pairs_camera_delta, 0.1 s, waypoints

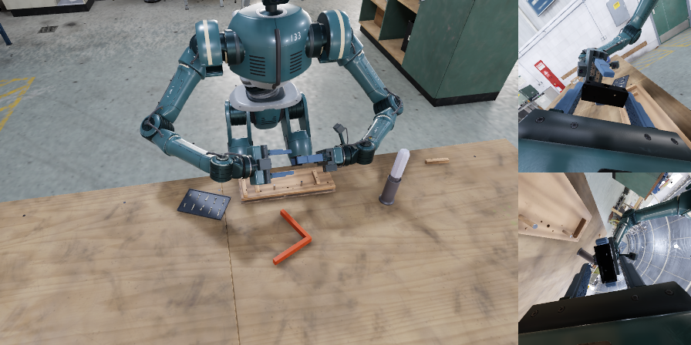R 86 -30 990, 91 -10 41, -11 -99 1, 52. L 117 -35 996, -99 13 -10, -10 2 99, 73. Base. Camera 819, -2 -71 -70

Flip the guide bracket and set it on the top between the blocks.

R: position x=+16 y=-2 z=+0 rotation rx=+0.2 ry=-0.3 rz=+0.7 | L: position x=+0 y=+0 z=-1 rotation rx=+0.2 ry=+0.3 rz=-0.3 grip=-10 | base forward=+0 left=+0 turn_left=+0.0
